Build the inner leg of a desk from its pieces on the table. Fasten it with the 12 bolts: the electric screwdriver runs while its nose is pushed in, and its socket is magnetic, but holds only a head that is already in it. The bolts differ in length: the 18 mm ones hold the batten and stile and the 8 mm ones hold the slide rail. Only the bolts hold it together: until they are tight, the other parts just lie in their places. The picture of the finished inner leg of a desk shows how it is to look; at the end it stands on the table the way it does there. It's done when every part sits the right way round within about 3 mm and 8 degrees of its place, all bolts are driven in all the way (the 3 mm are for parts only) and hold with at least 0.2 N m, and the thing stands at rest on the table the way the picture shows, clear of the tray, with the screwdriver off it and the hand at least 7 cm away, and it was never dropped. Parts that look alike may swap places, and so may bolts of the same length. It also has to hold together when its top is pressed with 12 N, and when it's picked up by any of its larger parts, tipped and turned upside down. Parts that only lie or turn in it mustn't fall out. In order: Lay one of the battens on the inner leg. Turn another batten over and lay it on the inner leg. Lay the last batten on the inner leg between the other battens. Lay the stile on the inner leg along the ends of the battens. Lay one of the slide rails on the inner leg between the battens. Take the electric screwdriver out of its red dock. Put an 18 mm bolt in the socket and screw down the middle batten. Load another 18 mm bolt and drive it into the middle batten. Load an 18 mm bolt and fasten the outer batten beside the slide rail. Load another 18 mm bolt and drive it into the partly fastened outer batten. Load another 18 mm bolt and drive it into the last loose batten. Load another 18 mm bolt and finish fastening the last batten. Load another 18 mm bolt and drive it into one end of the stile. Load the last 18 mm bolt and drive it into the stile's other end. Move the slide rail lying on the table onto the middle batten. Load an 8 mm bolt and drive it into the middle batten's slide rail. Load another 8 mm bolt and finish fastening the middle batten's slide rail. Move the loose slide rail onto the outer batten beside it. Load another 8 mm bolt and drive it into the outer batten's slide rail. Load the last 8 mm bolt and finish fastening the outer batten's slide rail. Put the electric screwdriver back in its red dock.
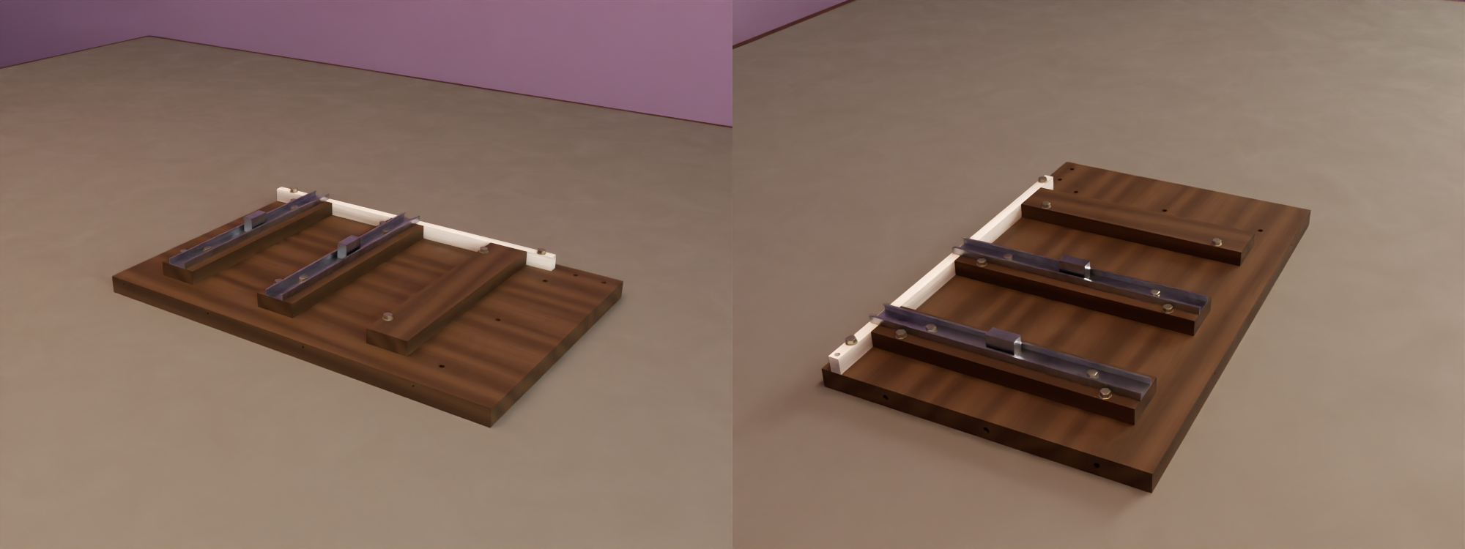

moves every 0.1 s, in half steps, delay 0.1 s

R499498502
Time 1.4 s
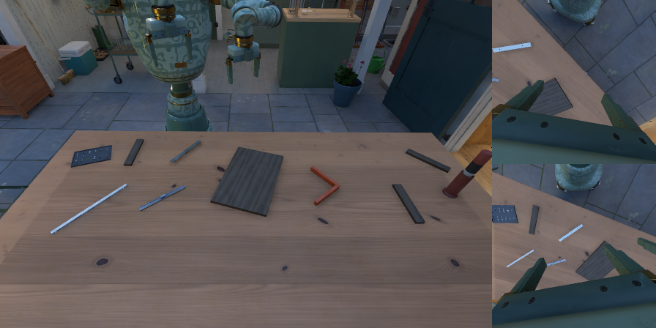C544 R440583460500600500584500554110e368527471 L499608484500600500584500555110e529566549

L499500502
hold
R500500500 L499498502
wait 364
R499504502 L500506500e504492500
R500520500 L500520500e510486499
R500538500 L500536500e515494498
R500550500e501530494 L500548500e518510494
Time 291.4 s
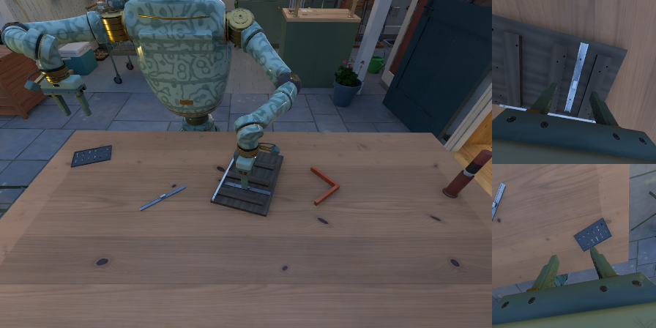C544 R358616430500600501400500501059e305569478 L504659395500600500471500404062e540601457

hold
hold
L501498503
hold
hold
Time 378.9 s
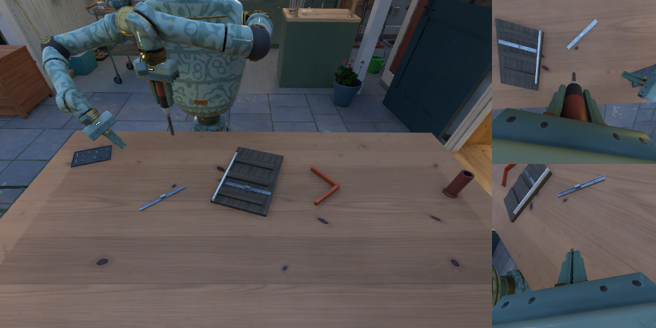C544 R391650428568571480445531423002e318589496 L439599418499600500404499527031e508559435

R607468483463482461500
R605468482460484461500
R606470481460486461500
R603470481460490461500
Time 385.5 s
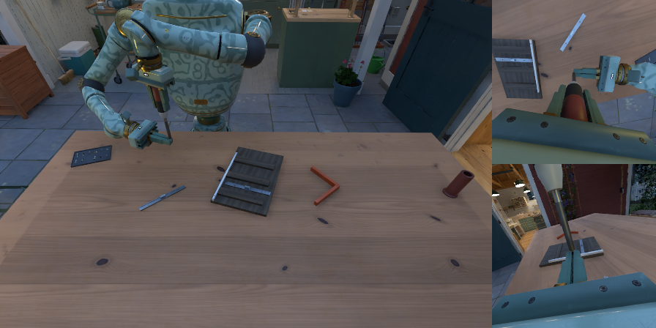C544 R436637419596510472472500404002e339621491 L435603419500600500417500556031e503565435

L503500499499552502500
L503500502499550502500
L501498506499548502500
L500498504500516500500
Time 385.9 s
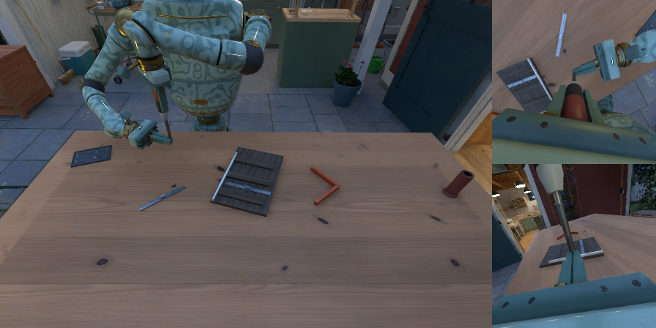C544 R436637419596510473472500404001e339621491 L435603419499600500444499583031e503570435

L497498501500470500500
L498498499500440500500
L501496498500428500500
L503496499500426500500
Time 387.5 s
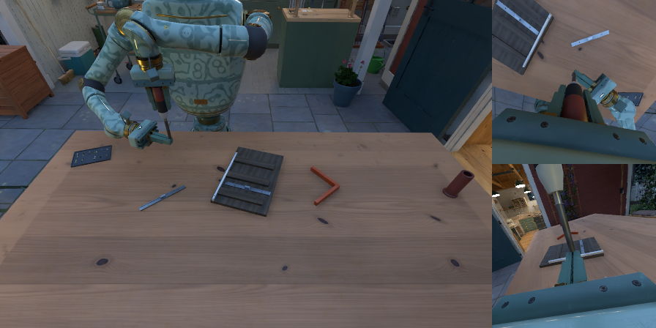C544 R436637419596509472472500404002e339621491 L435603419500600501401500489031e505558436

hold
hold
hold
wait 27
R501500503500500500522
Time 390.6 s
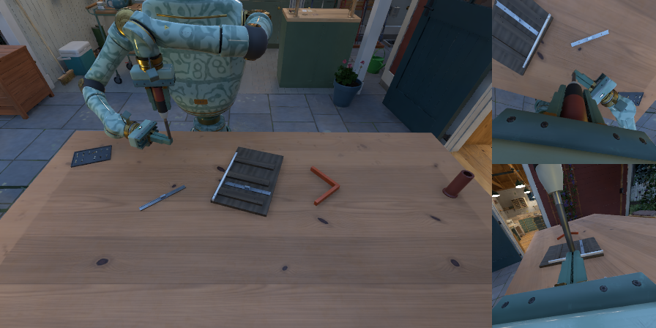C544 R436637419596509472472500404002e339621491 L435603419499600500401499489031e505558436

hold
hold
L501498503
R492498502 L509498501
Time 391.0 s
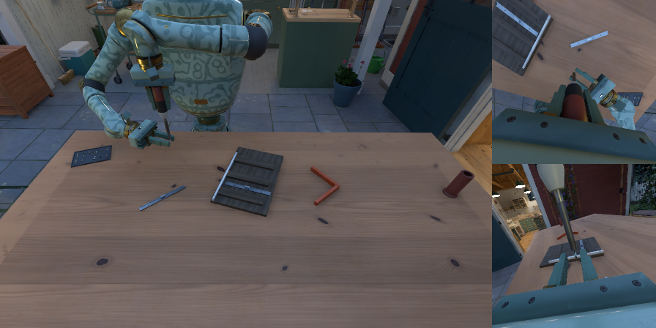C544 R436637419596509472472501404024e339621491 L435603419499600499401499489031e506558436

R478498505 L524496496500502500500
R458500512502500504500 L546502491502506501500
R436506520509500508500 L567516487503512499500
R419514521518502516503 L582532485501516498500
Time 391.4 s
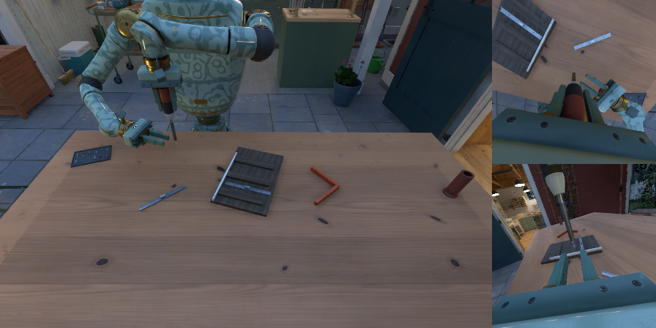C544 R427637422595513472472503404024e333617495 L444605416499600500400499494031e514560435

R412524521531504526500 L587544485500518500500
R406532520540508534496 L586548487500518500500
R400536518546512540500 L581548486501518498500
R395538518547516543497 L578546487501518498500
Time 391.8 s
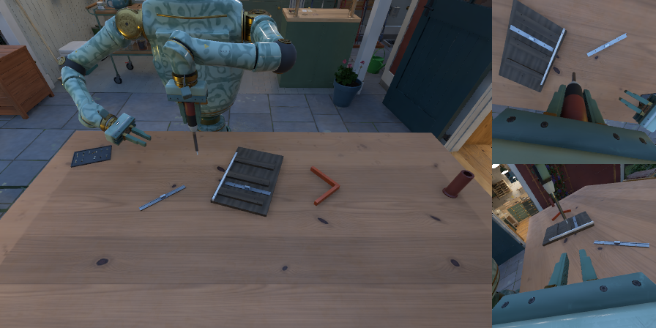C544 R406644426587542475463521409020e321598498 L463615413499600500400499507031e531571437

R395540518547520545500 L581546486500520500500
R399538520544524546500 L584546486500520500500
R400534521538526545500 L584544486500518500500
R401532519535526543496 L570538489500514500500
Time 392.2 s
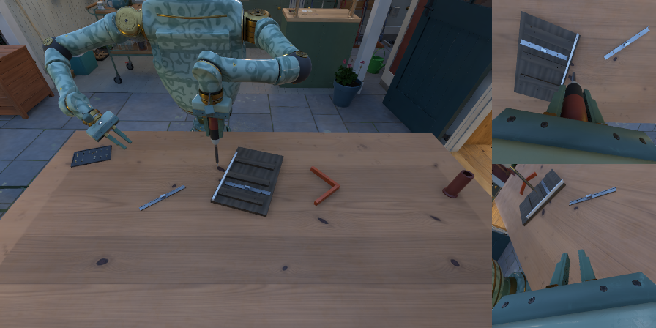C544 R384652431564574481440533427018e316584500 L481626409499600500402499522031e545581443

R403530520534528544500 L551528494498510499500
R401528519533530546500 L528516496499506497500
R396528520529534548500 L510504499501504498500
R393528521525536551496 L502500501
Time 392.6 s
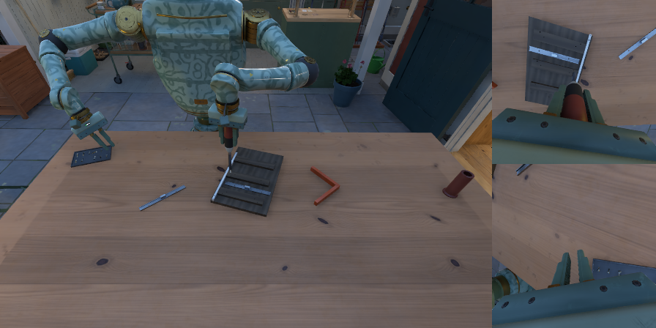C544 R363658435533594490417524451014e315580501 L488630408500600500404500527031e549584446

R396526520523534550500
R415522516519530542500
R443516509510520530500
R468508506506510518500
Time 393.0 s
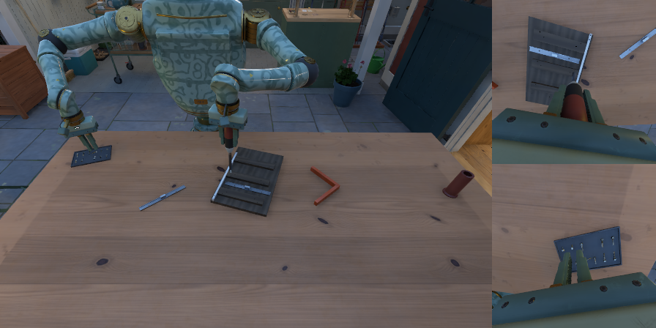C544 R345663439504600499404503472010e315581500 L488630408500600500404500527031e549584446

R488502504502504508500
hold
hold
hold
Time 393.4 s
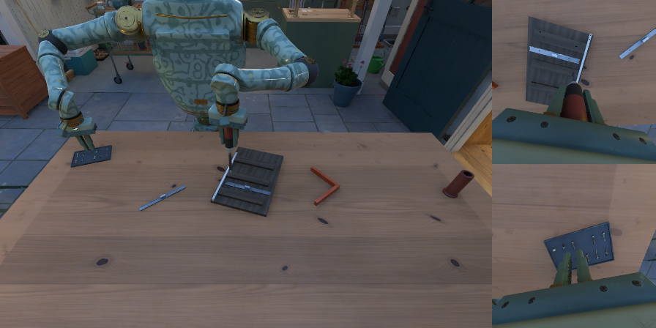C544 R343663439500600500404500473010e315581500 L488630408500600500404500527031e549584446

hold
hold
hold
R500500500
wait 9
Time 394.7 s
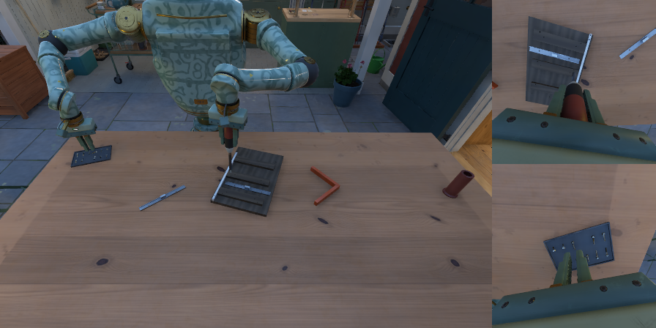C544 R343663439500600500404500473010e315581500 L488630408500600500404500527031e549584446

hold
hold
hold
hold
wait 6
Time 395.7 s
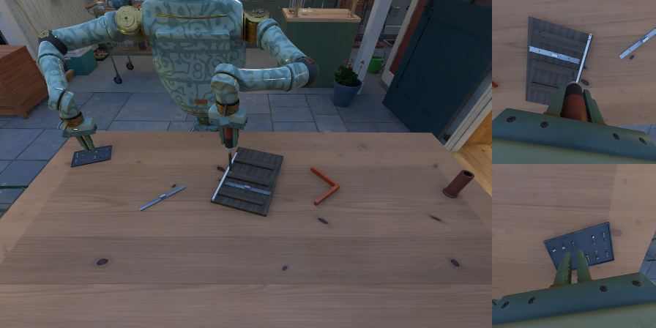C544 R343663439500600500404500473010e315581500 L488630408500600500404500527031e549584446

hold
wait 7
L500500500
L501506498
L499512497
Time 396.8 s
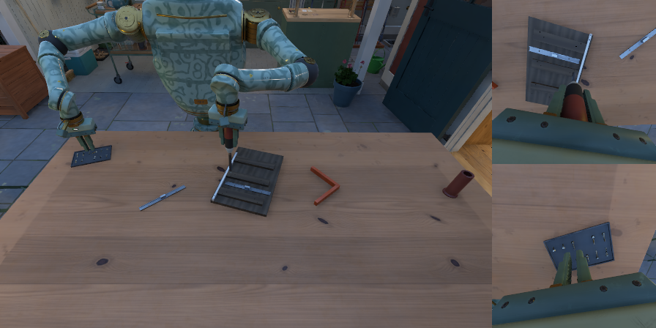C544 R343663439500600500404500473010e315581500 L488631408500600500404500527031e549585446

L498514499e496520502
L497512501
L499506502
L500502500
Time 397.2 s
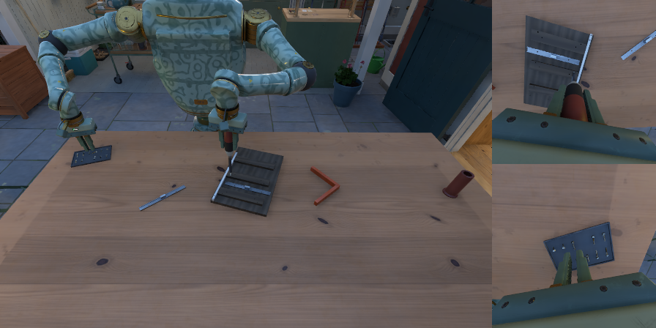C544 R343663439500600500404500473010e315581500 L487634408500600500404500527031e548588446

L501502503
L501502503
L502502501
L500504500
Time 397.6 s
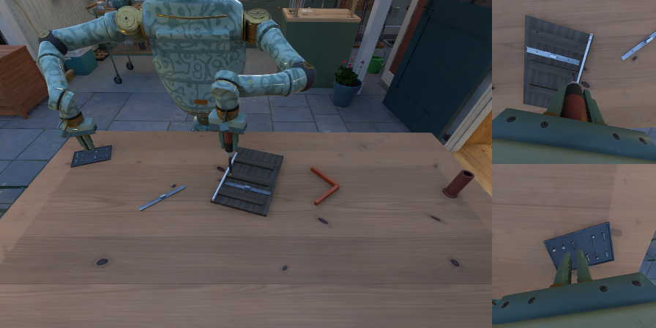C544 R343663439500600500404500473010e315581500 L488634408499600500404499527031e548588447

L501506503
L501506503
hold
hold
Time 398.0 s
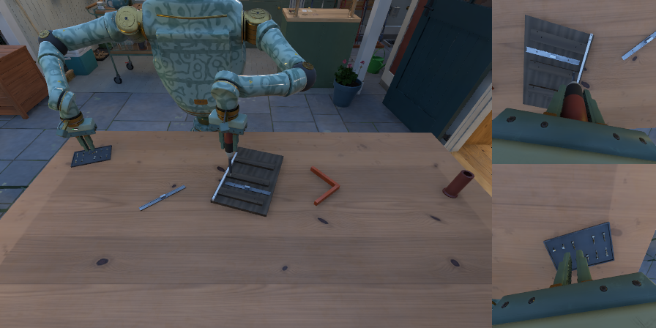C544 R343663439500600500404500473010e315581500 L488635408499600500404500527031e548589447

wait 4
L500504500
L500506500
L499506502
L497504501
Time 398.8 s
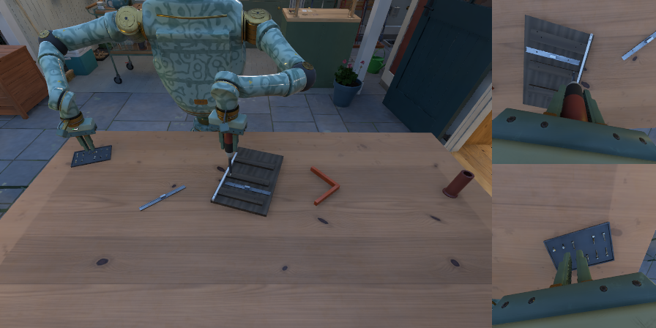C544 R343663439500600500404500473010e315581500 L487635408500600500404500527031e548589447

L500504500
hold
L502496501
L502498501
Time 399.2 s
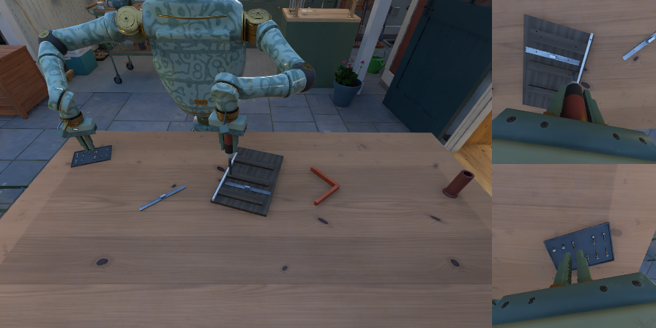C544 R343663439500600500404500473010e315581500 L487636408500600500404500527031e548589447

L501498503
hold
hold
hold
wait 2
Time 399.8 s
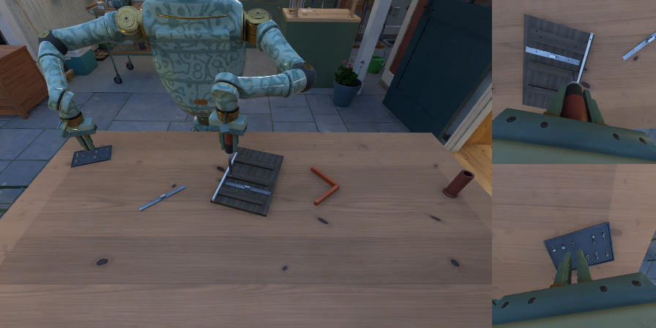C544 R343663439500600500404500473010e315581500 L488636408500600500404500527031e548589447

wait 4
L500502500
L500506500
L499506502
L501506503
L501504503
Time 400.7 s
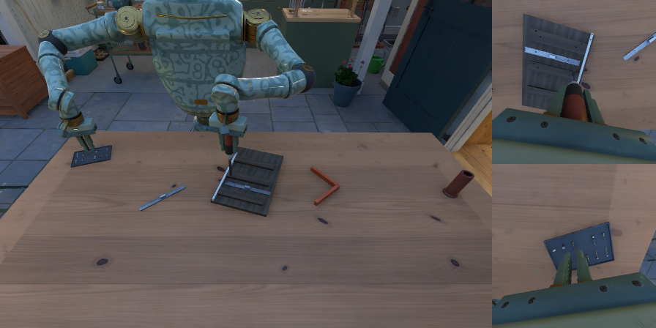C544 R343663439500600500404500473010e315581500 L488637408500600500404500527031e548590447

L502506501
hold
hold
hold
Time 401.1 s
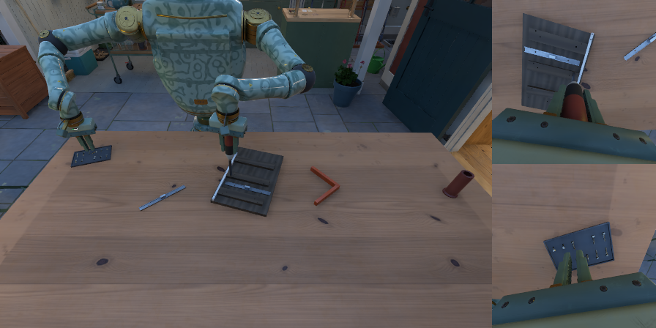C544 R343663439500600500404500473010e315581500 L488638408500600500404500527031e548590447

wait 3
L500506500
L500508500
L501510503
hold
hold
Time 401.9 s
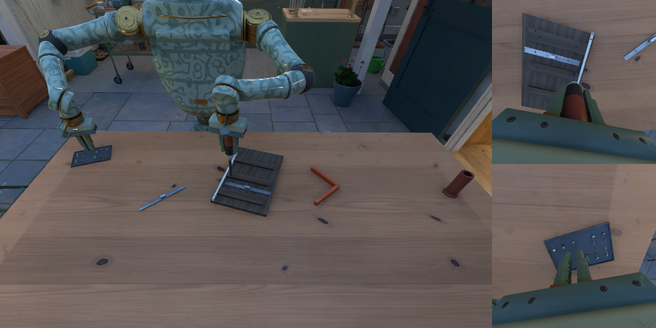C544 R343663439500600500404500473010e315581500 L488638408500600500404500527031e548591447

hold
hold
hold
L500506500e503498499
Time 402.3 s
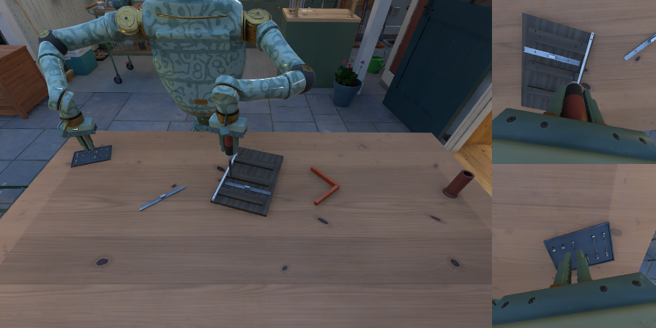C544 R343663439500600500404500473010e315581500 L488638408500600500404500527031e548591447

L500508500
hold
L502508501
L502510501
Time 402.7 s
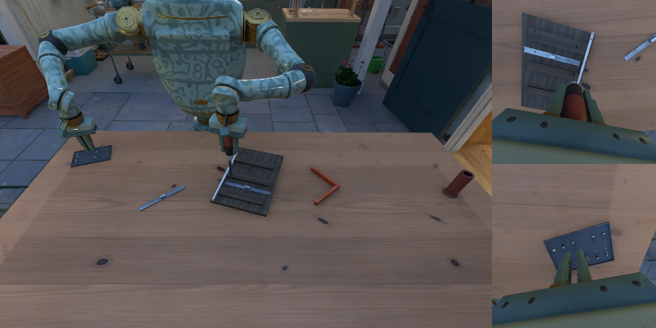C544 R343663439500600500404500473010e315581500 L488638408500600500404500527031e548590447

hold
hold
hold
L502510501
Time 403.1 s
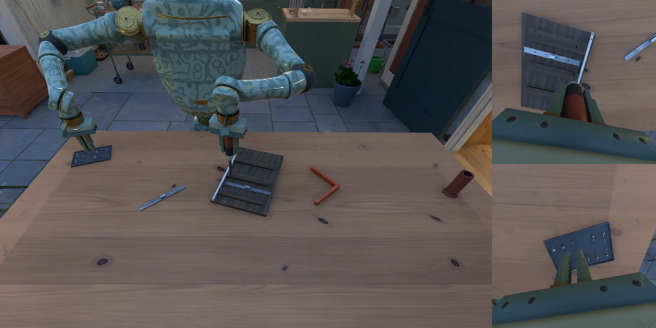C544 R343663439500600500404500473010e315581500 L488639408500600500404500527031e548590447

hold
hold
hold
L500510500
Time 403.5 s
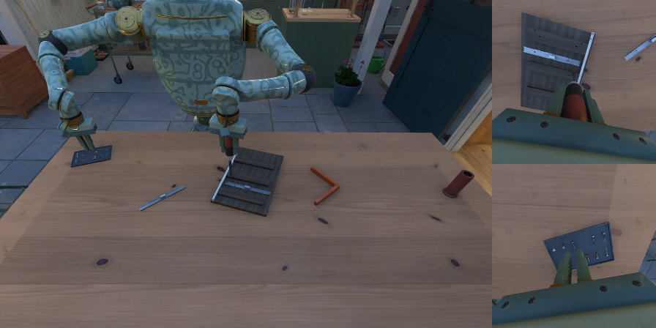C544 R343663439500600500404500473010e315581500 L488639408500600500404500527031e548590447

hold
hold
R500500500500500500503
R500508500 L502510501
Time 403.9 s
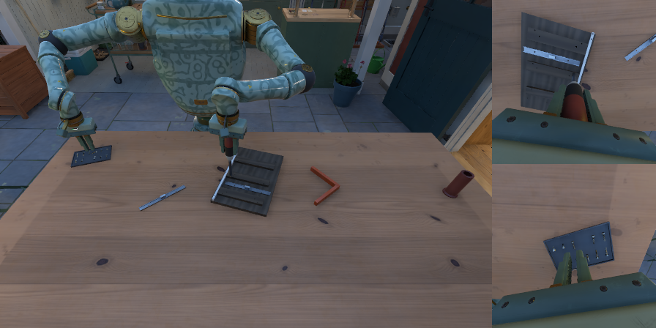C544 R343663439500600500404500473010e315581500 L488639408500600500404500527031e548591447

R502522501500498500495
R502536501
R500544500
R500538500500498500500
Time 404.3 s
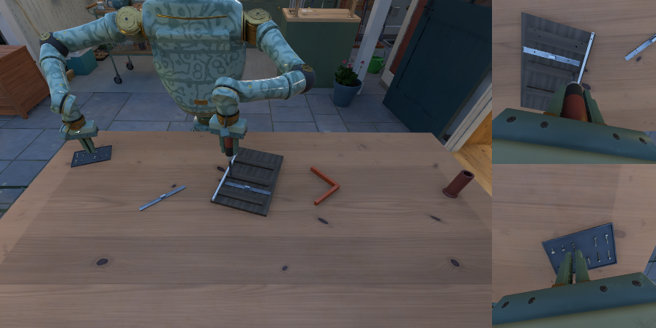C544 R343669439500600500404500473006e316585499 L488639408500600500404500527031e548591447

R500522500 L502510501
R501510498500500500500
R501506498
L500510500
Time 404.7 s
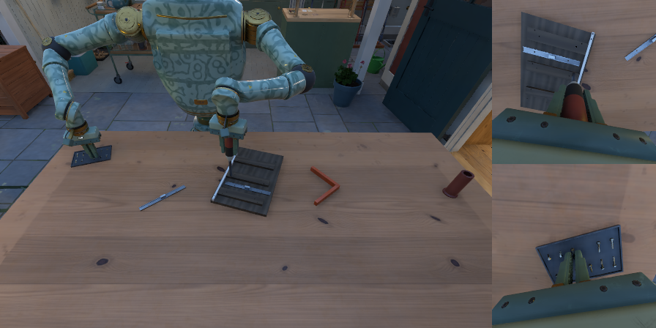C544 R343674439500600500404500472006e317587498 L488639408500600500404500527031e548591447

hold
hold
hold
hold
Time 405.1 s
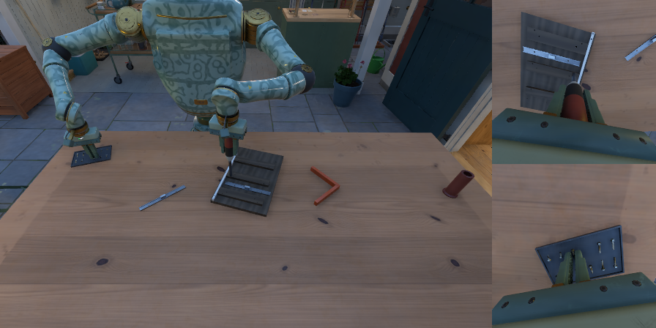C544 R343674439500600500404500472006e317587498 L488640408500600500404500527031e548591447

L502510501
R499498497500500500493
hold
hold
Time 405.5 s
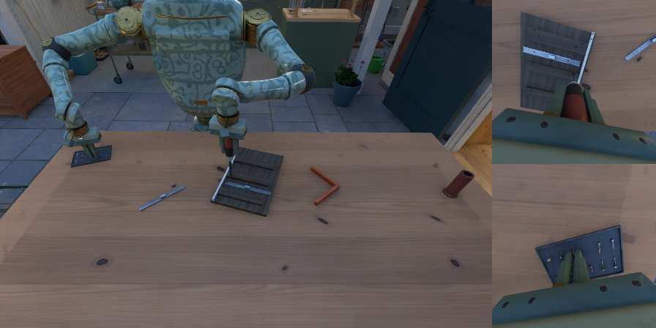C544 R343674439500600500404500472002e317587498 L488640408500600500404500527031e548591447

R500500500
L501510503
hold
L500510500
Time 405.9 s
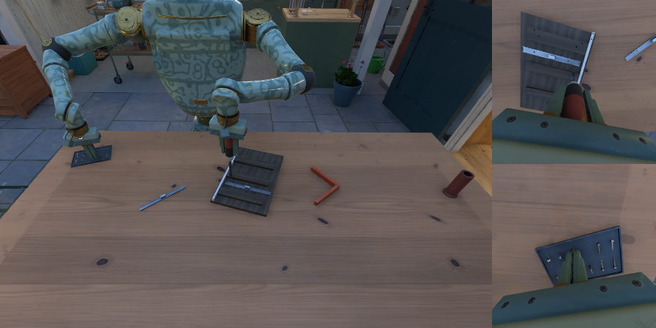C544 R343674439500600500404500472002e317587498 L488640408500600500404500527031e548591447

hold
hold
hold
hold
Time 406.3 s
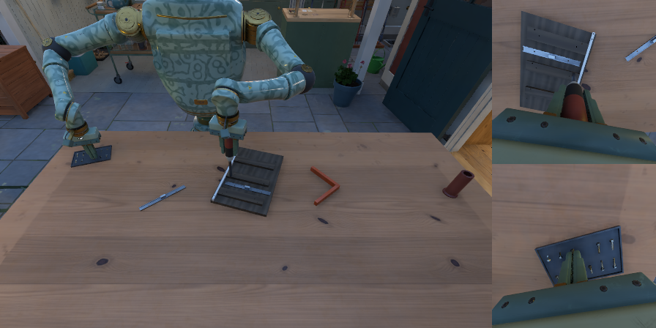C544 R343674439500600500404500472002e317587498 L488640408500600500404500527031e548591447

L502510501499500502500
hold
hold
hold
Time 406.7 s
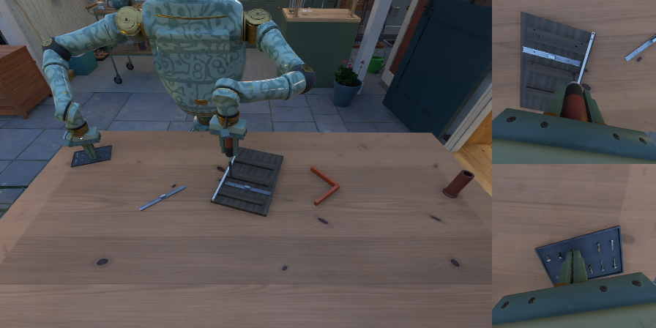C544 R343674439500600500404500472002e317587498 L488640408499600500404499527031e548591447

hold
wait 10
R500494500
R500480500
R504464500
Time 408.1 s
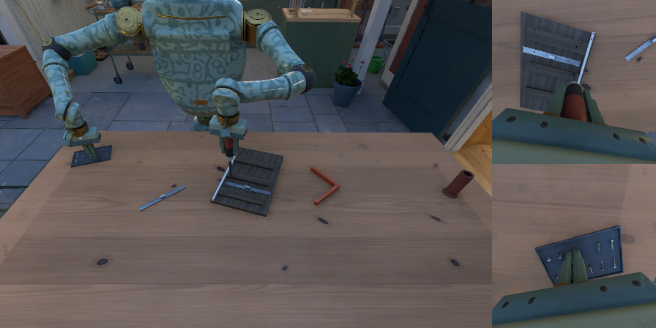C544 R343673439500600500404500472002e317586498 L488640408499600500404499527031e548591447

R514448499499496494500
R530442497497490486500
R559450487492480474500
R584464479487474464500
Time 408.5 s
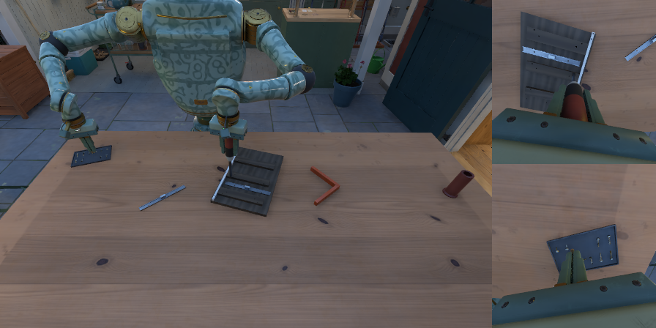C544 R348662438507600498406506467002e315581500 L488640408499600500404499527031e548591447

R596474477483472459500
R600476479480472457500
R607474479477470458500
R610472478472470457500
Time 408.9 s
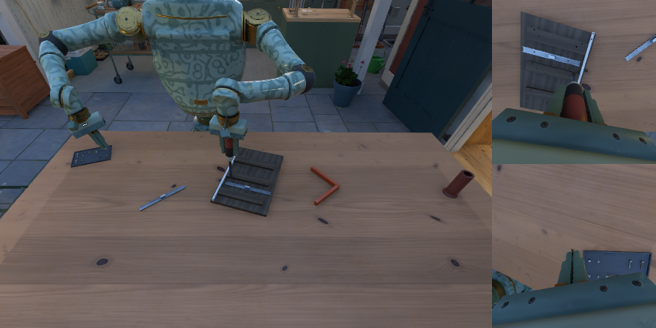C544 R368656434537592489420526446002e316583499 L488640408499600500404499527031e548591447

R607474479471472459500
R601474480470476458500e508526486
R601470480467476458500
R602468479464478459500
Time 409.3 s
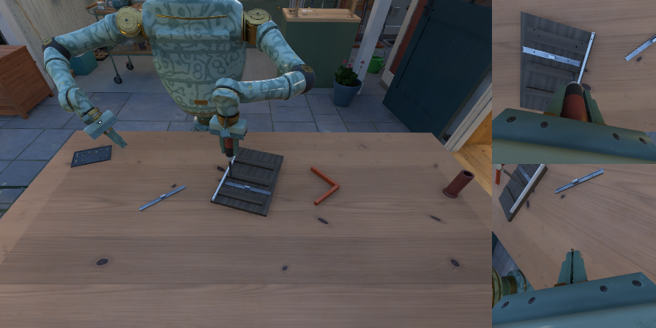C544 R391650429565574481442532425002e318589496 L488640408500600500404499527031e548591447

R602472479463480461500
R600474479463484461500
R602472479460486461500
R601470477458488462500
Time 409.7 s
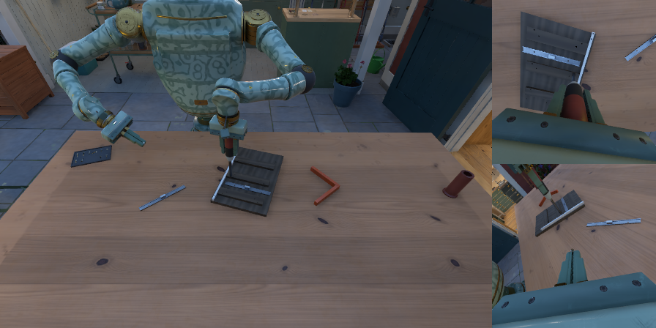C544 R413644424585546476462523410002e324603493 L488640408500600500404499527031e549591447

R594470480459490463500
R583476483464494466500
R562482487472498476500
R540488492482498484500
